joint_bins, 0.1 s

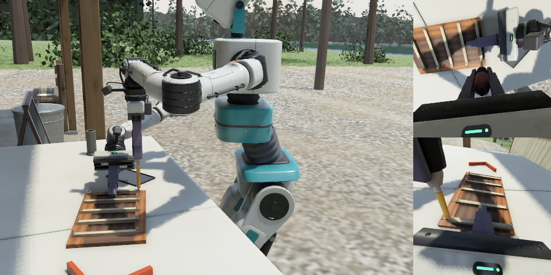R joints 53 -8 -75 45 113 -45 101, 454 269 783, -12 88 -46, 99 13 0, 0. L joints 79 55 -77 121 87 -97 72, 380 225 900, -1 0 -100, 14 -99 0, 30. Torso joints 333. Base. Camera 201 1351 1257, -3 -97 -26, -100 2 2

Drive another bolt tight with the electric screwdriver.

128 128 128 128 128 128 128 0 129 131 129 129 130 127 126 1 128 128 128 128
